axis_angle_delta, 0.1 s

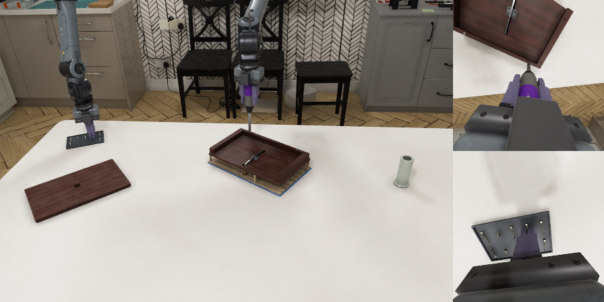R -32 -463 15, 0 0 -100, -7 100 0, 2. L 214 147 198, -1 0 -100, -61 -79 1, 35. Base. Camera 1465 -169 812, -83 15 -54, 20 98 -5

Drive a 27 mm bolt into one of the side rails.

right position: 0.0 0.0 0.0; gripper: 0.0
left position: 0.0 0.1 -0.5; rotation: 0.59 -0.80 0.05 0.4; gripper: 2.5
